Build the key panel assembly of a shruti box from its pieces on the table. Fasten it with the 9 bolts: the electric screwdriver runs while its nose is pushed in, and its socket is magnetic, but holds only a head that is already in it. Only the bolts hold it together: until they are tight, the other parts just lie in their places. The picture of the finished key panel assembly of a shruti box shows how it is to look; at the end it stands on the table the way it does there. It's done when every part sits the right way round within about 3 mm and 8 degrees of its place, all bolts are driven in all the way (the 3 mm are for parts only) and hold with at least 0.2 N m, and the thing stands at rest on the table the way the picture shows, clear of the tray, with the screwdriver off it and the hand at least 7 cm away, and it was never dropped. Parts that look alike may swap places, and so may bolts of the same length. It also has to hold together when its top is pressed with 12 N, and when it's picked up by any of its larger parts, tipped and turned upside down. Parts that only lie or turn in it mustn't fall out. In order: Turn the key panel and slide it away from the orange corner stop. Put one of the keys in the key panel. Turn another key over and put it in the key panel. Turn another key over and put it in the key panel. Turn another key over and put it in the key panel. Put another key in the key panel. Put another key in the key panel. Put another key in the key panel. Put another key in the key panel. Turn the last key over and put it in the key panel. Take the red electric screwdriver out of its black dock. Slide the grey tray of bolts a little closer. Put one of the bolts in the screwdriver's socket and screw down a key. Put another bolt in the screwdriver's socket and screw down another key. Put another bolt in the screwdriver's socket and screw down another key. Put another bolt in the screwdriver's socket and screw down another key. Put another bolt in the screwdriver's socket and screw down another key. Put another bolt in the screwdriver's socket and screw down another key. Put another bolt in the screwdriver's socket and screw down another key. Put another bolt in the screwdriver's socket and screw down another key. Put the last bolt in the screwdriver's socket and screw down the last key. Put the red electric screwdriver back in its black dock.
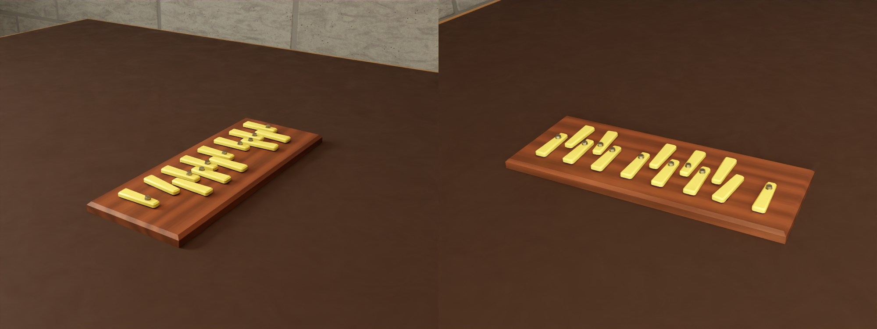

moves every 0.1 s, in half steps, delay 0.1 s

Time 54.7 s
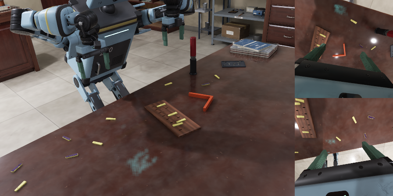C528 R437610516500600500427500431110e365557542 L525608592500600500572500569110e548578661

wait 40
B500501500
B500505500
B500513500
B500521500
B500527500
B500530500
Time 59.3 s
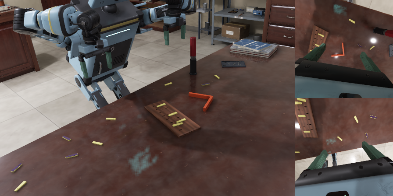C528 R441610519500600500427500431110e368557545 L528608595500600500572500569110e552578664

B500531500
B500530500
B500526500
B500521500
B500514500
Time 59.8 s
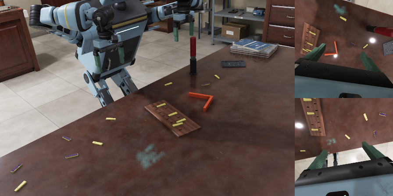C528 R453610531500600500427500431110e380557557 L540608607499600500572500569110e564578675

hold
hold
hold
hold
hold
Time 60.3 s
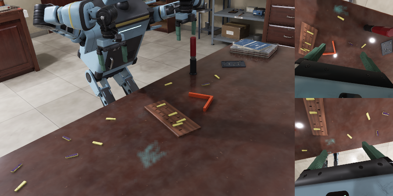C528 R455610532500600500427500431110e383557559 L542608609500600500572500569110e566578678

hold
hold
hold
hold
hold
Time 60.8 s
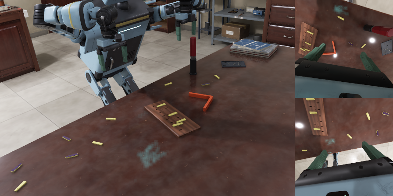C528 R455610533500600500427500431110e383557559 L543608609500600500572500569110e566578678

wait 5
R497500497
R494500493499500498500
R490500488497498497500
R486500485495496495500
R483498482495496495500
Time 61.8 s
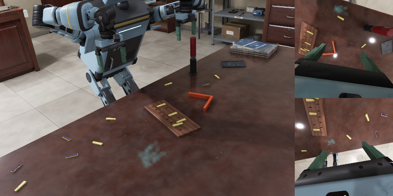C528 R454610531502600498428500431110e381558559 L543608609500600500572500569110e566578678

R479498477494496493500e474506505
R475500472493496491500
R471502471493494491500e465514508
R466504468491492490500
R466506466489492491500e457522508
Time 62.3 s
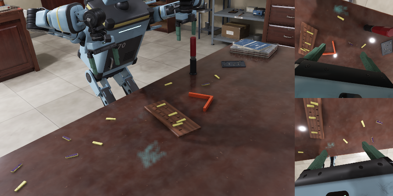C528 R447610524509599493432501427110e373561560 L543608609499600500572500569110e566578678

R463508465489492489500
R463510465489490489500e455530511
R463516465489486489500
R466518466486486487500e455544511
R467522466484484488500
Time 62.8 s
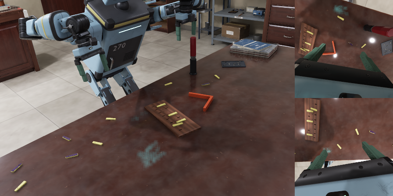C528 R437613514522596484440500420110e361569562 L543608609499600500572500569110e566578678

R472526468482482488500e459556509
R477530471482480486500
R486534473482478486500e465568510
R497538476480476487500
R509538481477474486500
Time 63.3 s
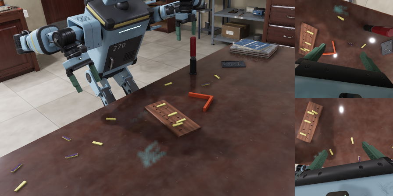C528 R431621506538589473455492411110e350586565 L543608609500600500572500569110e566578678

R522540483475472486500e490588503
R536536488473470485500e501586502 Le500500500
R553532496471468485500e512592499
R575522502467466484500e526590495
R588528511465464485500e538594494
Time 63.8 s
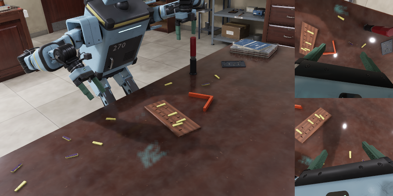C528 R441631503558574466480473406110e349609566 L543607609500600500572500569110e566578678

R604508514460462482500e549588490
R615496518457466481500e561582489
R613492502460484476500
R593494476469506469500e551554496
R567500465480518466500e534536501
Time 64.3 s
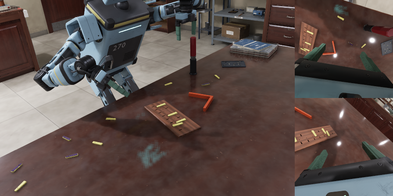C528 R470632505579547460494441419110e363632563 L543608609500600500572500569110e566578678

R554500470483518463500e528532503
R554498485485510463500e526532505
R559496502483502463500e528530505
R565490517480494464500e532526503
R573484531469486471500e541524499
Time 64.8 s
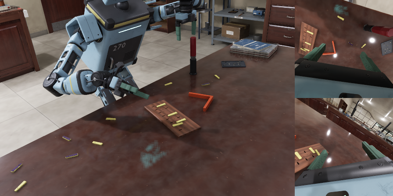C528 R487630501585512448467435431110e373641563 L543608609500600500572500569110e566578678

R586468538451480481500
R596458548437476489500
R603458563428474495500
R603464579425470498500e574486475
R599474595423466501500
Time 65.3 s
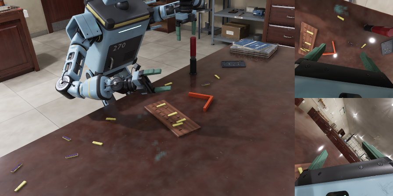C528 R513621515593478472469411466110e389645560 L543608609500600500572500569110e566578678

R600490611420462504500
R589504616421460506500
R574522616424458509500e568464483
R561536614425458513500
R548550603428458516500e563458488
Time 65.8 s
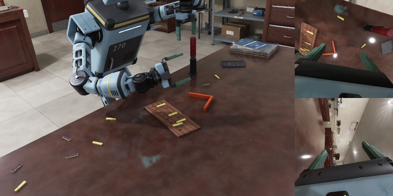C528 R535621542595479521475405520110e409638555 L543608609500600500572500569110e566578678

R536562590428456518500
R522572571429456522500
R508576552432458523500
R497574532434462525500
R487572514437464528500e548454501
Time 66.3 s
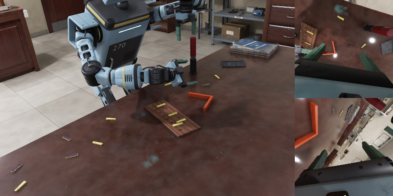C528 R543640565576528559470435569110e425625552 L543608609500600500572500569110e566578678

R479566493440466529500
R475558476445470532500
R471546463447474532500
R466534453450478531500
R464524446454480529500
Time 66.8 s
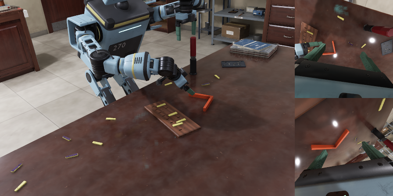C528 R536656560544575549460468586110e437612553 L543608609500600500572500569110e566578678

R463512442457484531500
R465504441461488530500
R466496445466490526500
R468490447469492523500e517476508
R472484452472494520500
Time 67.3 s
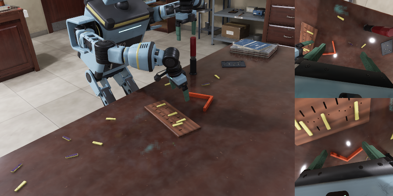C528 R527658545516597520455489588110e443601555 L543608609500600500572500569110e566578678

R475484457476496519500
R480484464482498516500
R484486471485498513500
R486488479488498510500
R492492488
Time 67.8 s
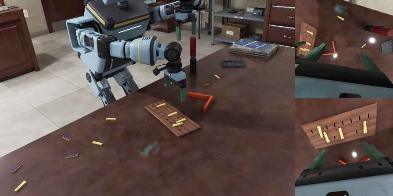C528 R521654535501600502453499588110e446596557 L543608609500600500572500569110e566578678

R496496495497500503500
hold
R500500500500500500500
hold
hold
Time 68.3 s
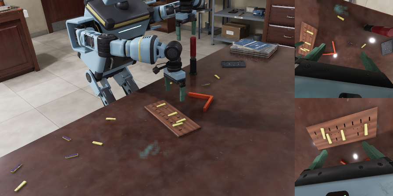C528 R520653533499600500453500588110e447595557 L543608609500600500572500569110e566578678

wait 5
L501500498498500501500
L500502494496502501500
L501504489494502500500
L502504485490504501500
L503504481488504501500
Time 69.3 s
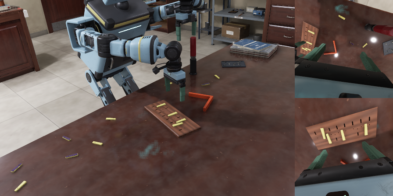C528 R520653533500600500453500588110e447595557 L543608608499600498573502568110e566579678

L504506476486506502500e504500507
L505506472484506500500
L504504470479508500500
L505506467477508500500e508508512
L508500462475510499500
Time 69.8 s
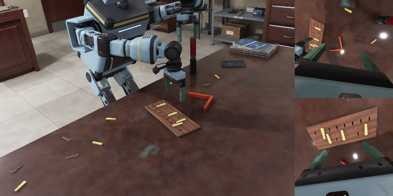C528 R520653533499600500453500588110e447594557 L544610601498599483577513563110e568580680

L507498459473512499500e508506512
Re499504498 L508496456470512498500
L510494456468514497500e509510516
L508492454465514495500
L509476452462516492500e507502519
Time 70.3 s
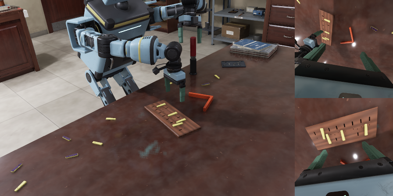C528 R520654534499600500453499588110e447595557 L546610590496591458583526549110e570583683

L508484456462518492500
L510474456459518489500e510512520
L509468458457518487500
L506466461456520485500e510512522
L505462465456520483500
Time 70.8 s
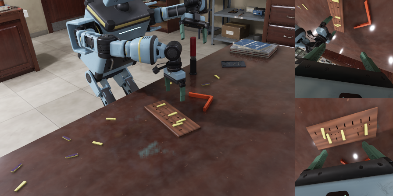C528 R520653533500600500453500588110e447596557 L549603577494570428592531523110e572586687

L504454470453520480500e508512523
L502452477452520476500
L498442486451520472500e509512524
L494442493450522468500e508510527
Re500500500 L492432502447522465500
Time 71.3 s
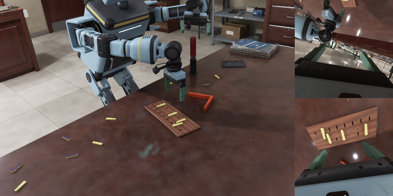C528 R520653533499600500453500588110e447595557 L549590570489535407599514493110e574590693

L489426511443520458500e508508527
L487436520445518451500
L478418531440518442500
L470424542437518430500
L463434552434516421500
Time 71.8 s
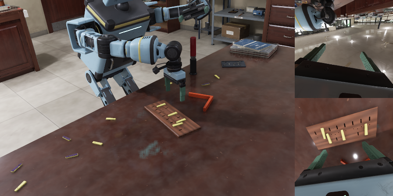C528 R520653533500600500453500588110e447595557 L545569574475491404591462480110e576591700

R500502500 L453442563432514413500
L447458569432512407500
L443476570434512406500
L444496568437512408500
L448514567439512407500e500482521
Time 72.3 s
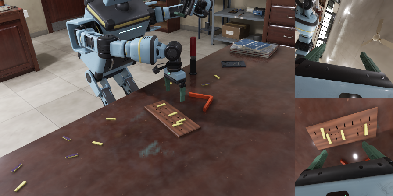C528 R520653533500600500453500588110e447596557 L532556591444469423529406517110e577589707

L456532564443514408500
L462548563445518409500
L474566557451520414500
L487570556455522415500e497482519
L501578554460526416500
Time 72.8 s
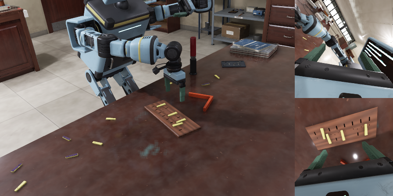C528 R520653533499600500453500588110e447595557 L521566608417495445461435565110e577586713

L513580553465528420500
L526582549468528424500
L538580547473530427500e497484518
L548576547480530429500
L558568544485530433500
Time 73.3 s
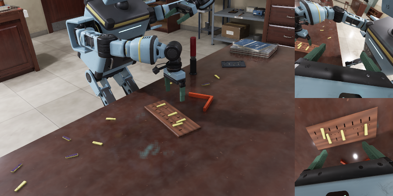C528 R520653533499600500453500588110e447595557 L526588623419544461455497589110e576582719

L564562544491530438500
L568554543496528441500
L570546543499526446500
L572538542502526449500
L572530540504524453500e495488512
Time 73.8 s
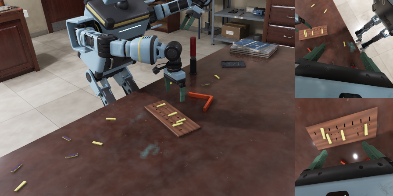C528 R520653533500600500453500588110e447595557 L543604635447581474488523597110e575580723

L567522539507520459500
L563514538508518462500
L558508536510516468500
L553508535511514472500
L548504530509512474500
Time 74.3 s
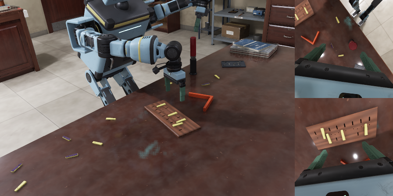C528 R520653533500600500453500588110e447595557 L562610646477596488515516598110e575578727

L541500528510510476500
L534500526509508481500
L529500521508508485500
L523498516507506490500
L516498512504504493500
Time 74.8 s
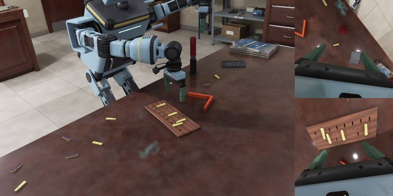C528 R520653533500600500453500588110e447595557 L572611653494600496525505597110e574578728

L510498507503502495500
hold
hold
hold
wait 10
R500502500500500500495
